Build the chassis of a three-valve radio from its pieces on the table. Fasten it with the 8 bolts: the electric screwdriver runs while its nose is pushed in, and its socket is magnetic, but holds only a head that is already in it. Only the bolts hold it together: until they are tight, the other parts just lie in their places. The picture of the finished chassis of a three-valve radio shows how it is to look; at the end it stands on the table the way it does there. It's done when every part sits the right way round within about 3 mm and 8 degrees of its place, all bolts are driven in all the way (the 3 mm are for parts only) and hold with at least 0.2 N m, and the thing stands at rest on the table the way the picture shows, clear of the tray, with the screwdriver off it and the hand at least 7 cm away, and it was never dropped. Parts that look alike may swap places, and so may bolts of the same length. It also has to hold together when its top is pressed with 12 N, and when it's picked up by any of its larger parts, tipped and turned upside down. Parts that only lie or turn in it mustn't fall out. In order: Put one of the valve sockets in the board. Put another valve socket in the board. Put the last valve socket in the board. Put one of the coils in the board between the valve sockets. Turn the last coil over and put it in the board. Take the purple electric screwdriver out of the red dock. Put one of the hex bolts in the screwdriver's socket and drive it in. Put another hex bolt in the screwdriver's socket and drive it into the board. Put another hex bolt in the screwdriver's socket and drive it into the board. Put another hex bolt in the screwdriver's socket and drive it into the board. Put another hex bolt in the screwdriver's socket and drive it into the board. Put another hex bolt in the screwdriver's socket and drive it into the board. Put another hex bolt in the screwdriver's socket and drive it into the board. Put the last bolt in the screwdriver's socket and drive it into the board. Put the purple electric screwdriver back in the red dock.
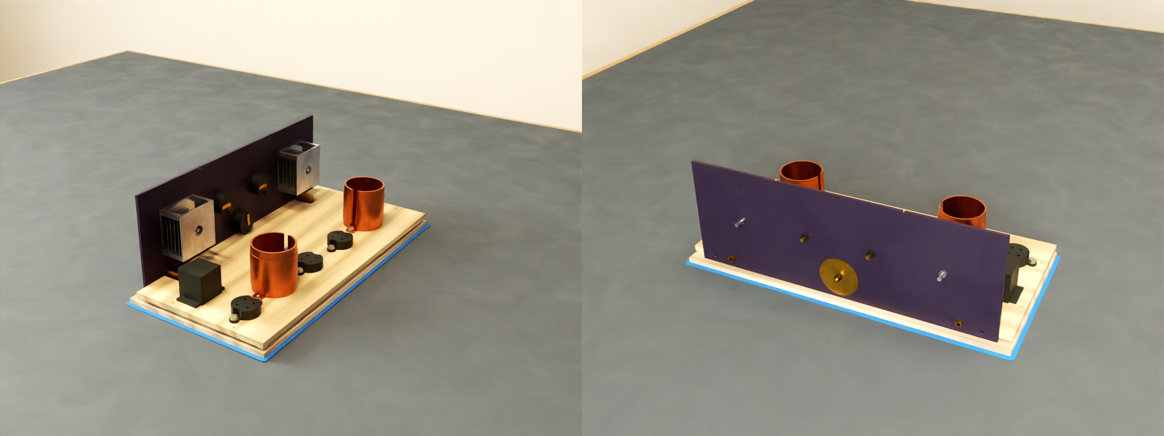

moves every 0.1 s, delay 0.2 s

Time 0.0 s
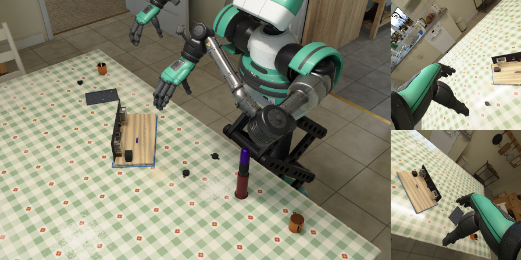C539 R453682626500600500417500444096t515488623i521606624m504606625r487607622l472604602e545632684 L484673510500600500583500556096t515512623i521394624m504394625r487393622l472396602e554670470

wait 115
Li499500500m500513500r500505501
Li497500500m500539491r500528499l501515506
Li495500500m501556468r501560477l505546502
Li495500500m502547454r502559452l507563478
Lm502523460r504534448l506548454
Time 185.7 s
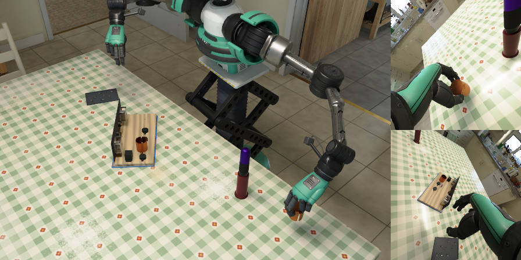C539 R424702622500600500498500400053t515513625i524581625m506581626r490540566l479539559e440674725 L579730451498600504584499554038t515480624i524428625m506428625r490457556l478458551e614678542

L480448506507499502500
L480448506507499502500
L478451508509498503500
L473456511510498504500
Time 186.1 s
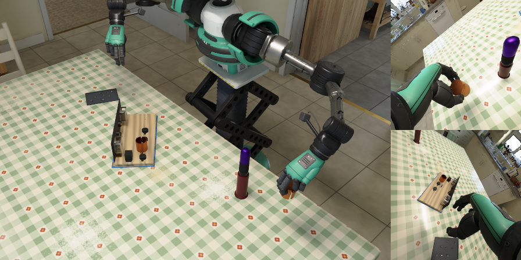C539 R424702622500600500498500400053t515513625i524581625m506581626r490540566l479539559e440674725 L570709454495599514583497556038t515480624i524428625m506428625r490457556l478458551e612673538

L466467517512497504500e489495489
L459477522514497504500
L455485524515497505500
L454489526515496506500
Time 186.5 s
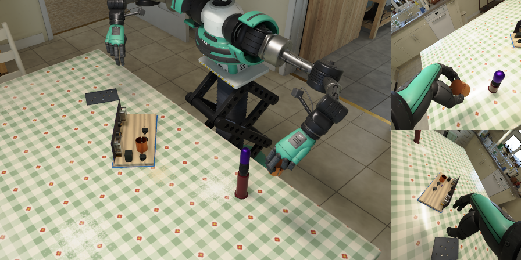C539 R424702622500600500498500400053t515513625i524581625m506581626r490540566l479539559e440674725 L558692460488595528581493558037t515480624i524428625m506428625r490457556l478458551e608670534

L454492527515496506500
L455493528515496506500
L456496530514497506500
L457499533514497505500
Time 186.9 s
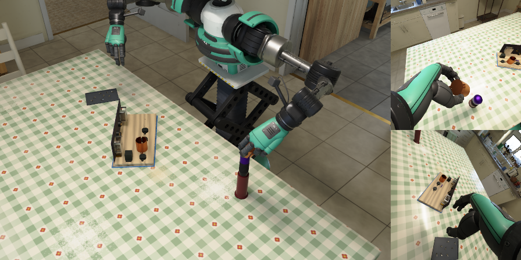C539 R424702622500600500498500400053t515513625i524581625m506581626r490540566l479539559e440674725 L538688472479586547579486560037t515480624i524428625m506427625r490457556l478458551e606669532

L459502535513497505500e500504501
Rt500499500i500501500m500501500 L460505536512497505500
R500500499500503497500t500497500i500504500m500503500 L462507537512497505500
R499501496499506492500 L463507538511497504500
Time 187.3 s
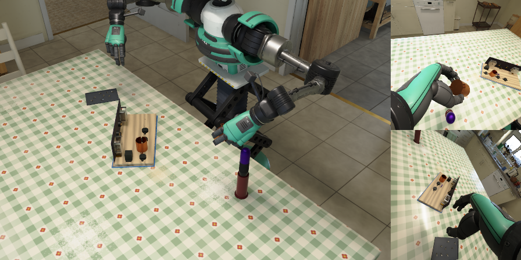C539 R424702622500600500498500400053t515513625i524581625m506581626r490540566l479539559e440675725 L519688486471574561577480560037t515480624i524428625m506427625r490457556l478458551e606670532

R499503492498511486500 L463508539511496504500
R498504488497515480500 L462507539511496505500
R497505486496518477500 L462508539511497505500
R497506486496519475500 L462508538511497505500
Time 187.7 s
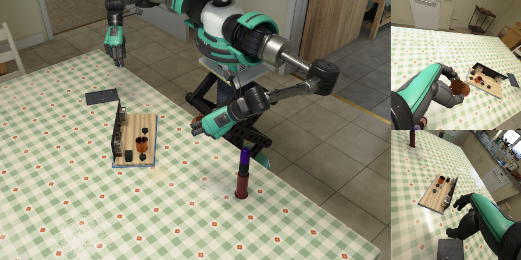C539 R425702619514599497486499401059t515510625i524584625m506584626r490540566l479539559e439677723 L503690502464561571576475560037t515480624i524428625m506427625r490457556l478458551e606669532

R498506486497519475500 L462508538511497504500
R499506486497519475500 L463509538511497504500
R499506486496520475500 L463510539511497505500
R499507487496520475500 L463512540511497505500
